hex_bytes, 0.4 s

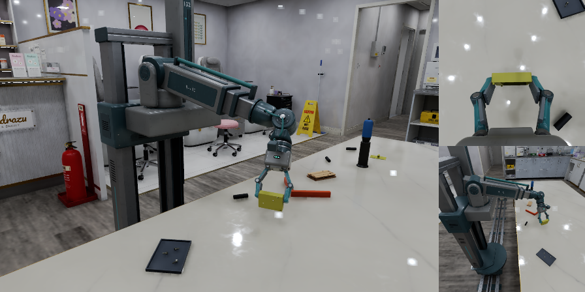R 149 354 749, -22 83 -52, -92 0 38, 67. Base. Camera 425, 0 27 96, 100 0 0

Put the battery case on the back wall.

5446BB6438A94F567C64B800800800
